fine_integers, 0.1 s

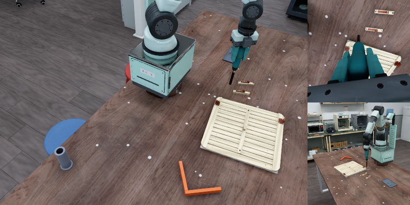R 306 118 229, 0 -2 -100, 78 63 -1, 34. Camera 485 -836 903, -37 57 -73, 84 54 0
30649,11768,22865,13461,28259,-201,3429

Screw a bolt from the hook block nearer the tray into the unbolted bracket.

31587,16765,22265,13455,28285,-102,0
